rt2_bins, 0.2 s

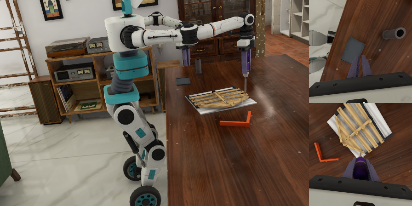R 597 -405 181, -1 0 -100, 73 68 -1, 35. L 441 138 116, 0 0 -100, 94 34 0, 12. Base. Camera -128 -1794 663, 14 92 -37, 97 -20 -13

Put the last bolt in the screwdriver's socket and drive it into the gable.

0 128 128 125 128 128 129 254 128 128 128 128 128 128 231 128 128 128
